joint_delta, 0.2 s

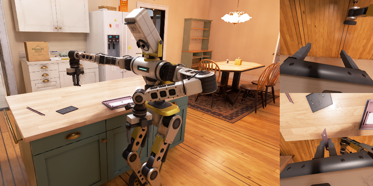R joints 87 76 -75 101 -88 103 106, 402 -404 259, 0 0 -100, -99 -17 0, 14. L joints 105 69 -119 117 -92 75 -51, 374 305 141, 0 0 -100, -99 14 0, 97. Torso joints 409. Base. Camera 881 940 620, -60 -75 -30, -79 62 2

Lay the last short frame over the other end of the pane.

R499486499492497499500486 L499507499499498500497500 B472500484
